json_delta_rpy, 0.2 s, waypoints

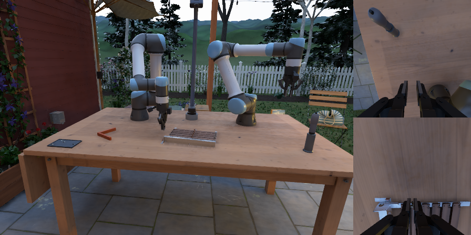R 421 -160 73, -2 2 -100, -99 14 2, 6. L 338 573 290, -1 0 -100, -13 -99 0, 18. Camera 1563 51 470, -95 -11 -28, -11 99 1

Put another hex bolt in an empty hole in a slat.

{"right": {"position": {"x": -8.8, "y": 29.0, "z": -14.2}, "rotation": {"roll": 3.4, "pitch": -1.0, "yaw": 0.7}, "grip": 0.00}, "left": {"position": {"x": 0.1, "y": -0.1, "z": 0.0}}}
